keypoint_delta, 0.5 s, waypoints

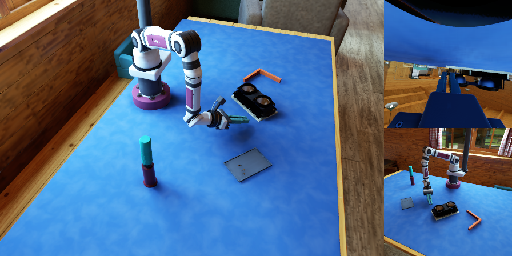R 218 784 836, 87 35 35, -38 2 93, 6. Camera 814, 0 71 71, 100 0 0

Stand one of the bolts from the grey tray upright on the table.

R499510500499500506503500495
